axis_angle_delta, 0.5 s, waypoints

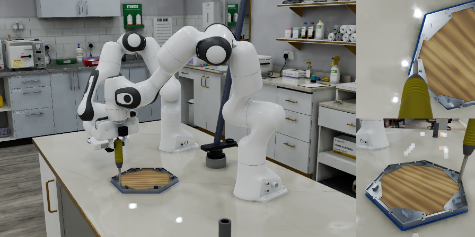R 429 -213 105, -21 94 -26, 98 21 0, 2. L 511 47 201, 0 0 -100, -96 -26 0, 34. Camera 1062 1658 707, -45 -86 -23, -89 46 -2

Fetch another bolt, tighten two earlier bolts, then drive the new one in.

right position: 0.0 0.0 0.0; gripper: 0.0
left position: 0.0 0.0 -0.4; rotation: -0.49 -0.14 -0.86 1.0; gripper: 2.7
